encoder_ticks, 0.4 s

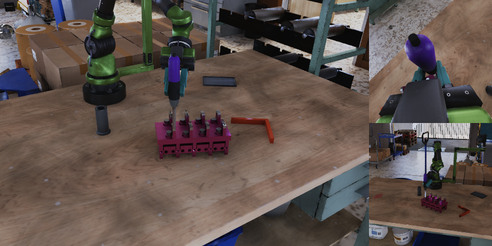R joints -21 17 -4 103 -70 53 79, 504 15 220, 56 -46 -69, -64 -77 -1, 31. Camera 1270 -463 631, -72 49 -49, 55 84 2
1814,2245,2000,3223,1249,2647,2952,31

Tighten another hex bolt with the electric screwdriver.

1817,2236,2004,3199,1270,2677,2901,0
